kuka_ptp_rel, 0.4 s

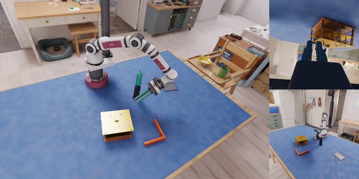R joints -38 61 68 -76 117 -80, 382 117 117, -9 -82 -56, 99 -4 -9, 8. Camera 864 -286 812, -57 43 -70, 51 85 11

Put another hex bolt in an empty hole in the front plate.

PTP_REL {A1 6.37, A2 4.73, A3 -0.93, A4 -14.16, A5 8.19, A6 -1.97}
GRIP(0.0)
